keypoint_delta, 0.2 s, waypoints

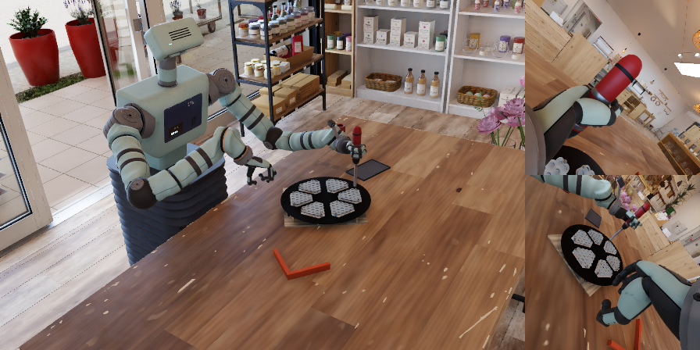R -60 842 1476, 0 100 0, 97 0 22, 18, tips 14 18 91, 14 60 92, 5 36 62. L 242 813 1573, -30 -4 -95, -95 2 30, 0, tips 30 -55 85, 17 -30 60, 4 -29 59. Base. Camera 1007, -3 48 88, 100 7 0

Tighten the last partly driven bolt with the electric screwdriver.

R500500500496500500505500502t500500500m500500499 L503503499498499500498499500t499496498i502492487m500491489 B501499500
